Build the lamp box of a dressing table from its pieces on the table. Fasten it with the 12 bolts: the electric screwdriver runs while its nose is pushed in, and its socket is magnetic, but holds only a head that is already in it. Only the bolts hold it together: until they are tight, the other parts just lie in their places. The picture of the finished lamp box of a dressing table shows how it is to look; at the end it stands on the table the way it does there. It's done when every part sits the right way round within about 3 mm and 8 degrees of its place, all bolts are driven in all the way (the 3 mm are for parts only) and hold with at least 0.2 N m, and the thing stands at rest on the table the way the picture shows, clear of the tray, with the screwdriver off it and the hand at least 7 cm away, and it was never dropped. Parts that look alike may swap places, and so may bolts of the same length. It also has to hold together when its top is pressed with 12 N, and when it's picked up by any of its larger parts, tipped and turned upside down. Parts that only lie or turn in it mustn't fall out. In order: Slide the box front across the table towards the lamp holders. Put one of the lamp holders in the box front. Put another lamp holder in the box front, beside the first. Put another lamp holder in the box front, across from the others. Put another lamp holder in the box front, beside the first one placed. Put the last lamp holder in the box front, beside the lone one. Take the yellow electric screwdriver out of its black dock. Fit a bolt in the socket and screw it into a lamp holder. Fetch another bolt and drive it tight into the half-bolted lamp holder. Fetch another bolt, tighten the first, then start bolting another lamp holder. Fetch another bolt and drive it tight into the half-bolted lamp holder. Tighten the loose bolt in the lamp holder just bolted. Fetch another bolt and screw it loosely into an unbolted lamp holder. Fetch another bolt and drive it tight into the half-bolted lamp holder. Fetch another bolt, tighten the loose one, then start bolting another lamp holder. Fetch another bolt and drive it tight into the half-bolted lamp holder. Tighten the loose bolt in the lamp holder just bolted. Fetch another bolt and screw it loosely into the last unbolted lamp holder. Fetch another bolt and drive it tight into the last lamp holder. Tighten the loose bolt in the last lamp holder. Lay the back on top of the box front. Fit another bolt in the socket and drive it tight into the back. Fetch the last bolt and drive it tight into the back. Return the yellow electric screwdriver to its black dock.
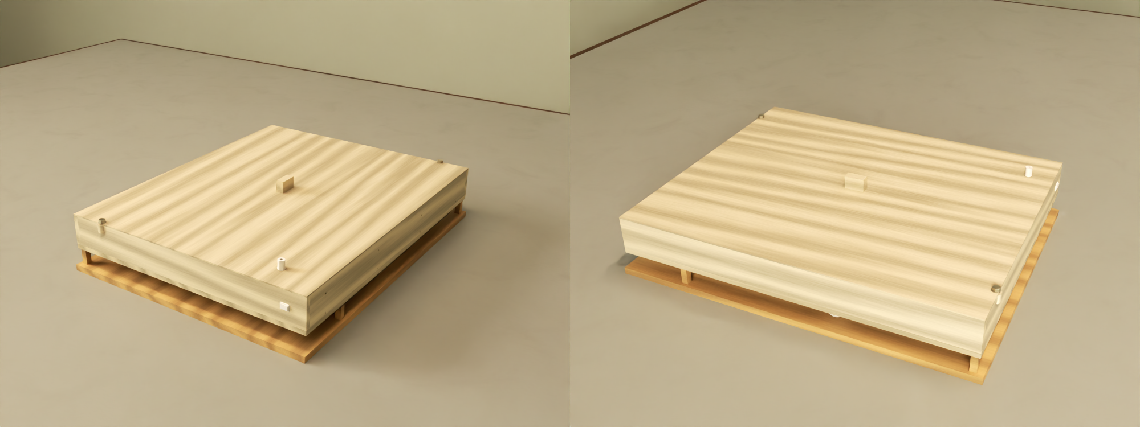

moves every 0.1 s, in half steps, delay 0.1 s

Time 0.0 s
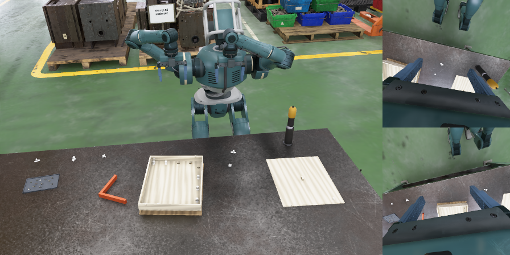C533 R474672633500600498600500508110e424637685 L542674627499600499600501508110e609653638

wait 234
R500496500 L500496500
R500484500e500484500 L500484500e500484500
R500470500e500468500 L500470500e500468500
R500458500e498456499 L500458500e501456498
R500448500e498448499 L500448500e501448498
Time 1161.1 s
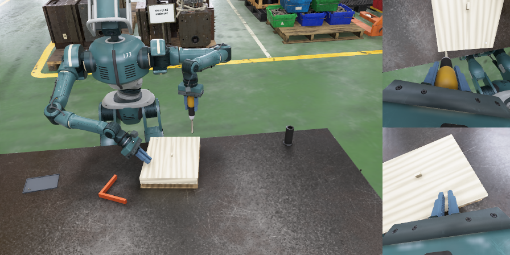C533 R447735554568572485479500402010e339688588 L497699604500600499406500535036e538654668

L501506498
L500506500
L500506500
L500506500
L498506499
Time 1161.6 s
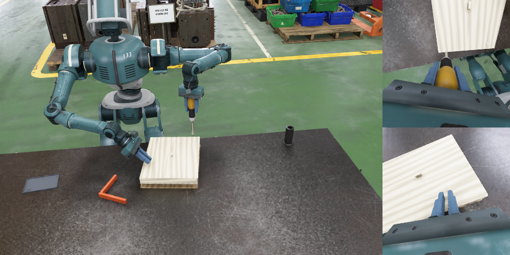C533 R447735554568572485479500402010e339688588 L497702604500600499406500535036e538655668

L498504499
hold
L502500501
hold
L502498501
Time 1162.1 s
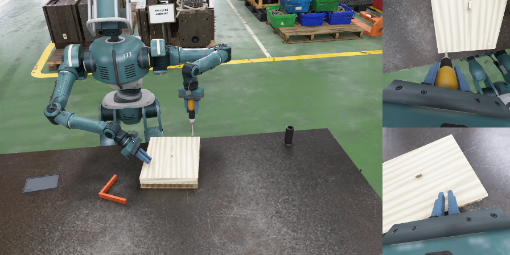C533 R447735554568572485479500402010e339688588 L497703604500600499406500535036e538655668

L501498503
hold
L499500502
L497500501
L496500498
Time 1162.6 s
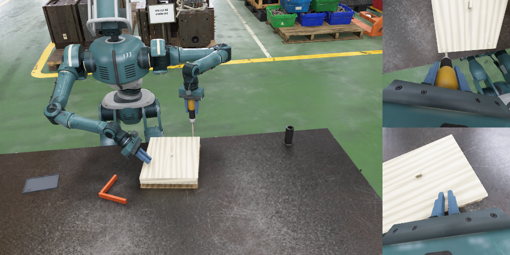C533 R447735554568572485479500402010e339688588 L497703604500600499406500535036e538655668

hold
L501498498
L503496499
L504498500
hold
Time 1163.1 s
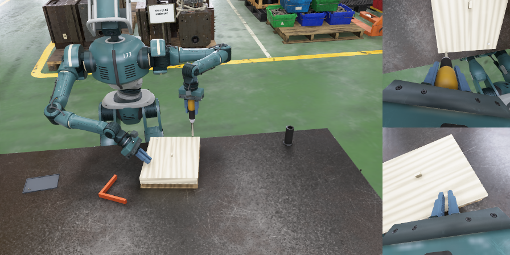C533 R447735554568572485479500402010e339688588 L497703604500600499406500535036e538655668

L502500501
L501498503
L498498504
L496500503
L496500498
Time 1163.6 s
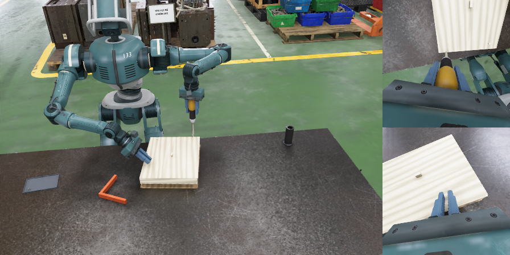C533 R447735554568572485479500402010e339688588 L497704604500600499406500535036e538655669

L497500496
L500500496
hold
L503498499
L504498502
